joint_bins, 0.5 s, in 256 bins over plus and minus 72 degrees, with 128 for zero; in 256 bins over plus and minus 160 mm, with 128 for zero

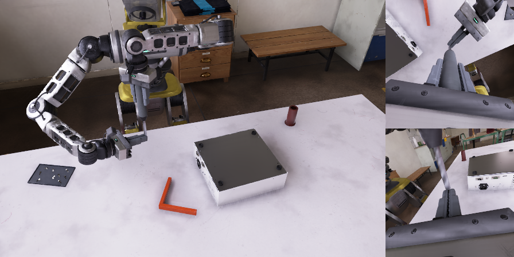R joints 39 49 -53 95 -41 73 -90, 363 -88 903, -33 93 -17, 94 34 -1, 2. L joints 118 1 -90 84 -62 93 43, 360 -78 1071, 0 0 -100, -66 -75 0, 30. Torso joints 366. Base. Camera 1271 -139 1710, -74 19 -65, 25 97 0

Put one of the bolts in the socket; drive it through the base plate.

128 128 128 128 128 128 128 38 128 128 128 129 128 127 128 0 128 128 128 128
